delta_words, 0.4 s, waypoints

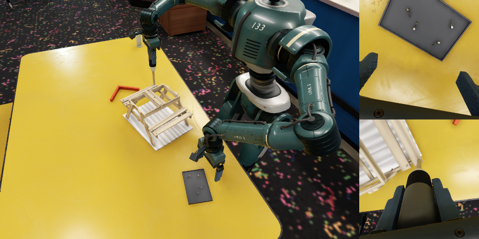R -135 623 1055, -1 100 0, -44 -1 90, 36. L 112 778 530, 0 100 0, -46 0 89, 108. Base. Camera 885, 0 70 71, 100 0 0

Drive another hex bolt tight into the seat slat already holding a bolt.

R down 3 tipaway 0 close 36 L right 0 B500500500
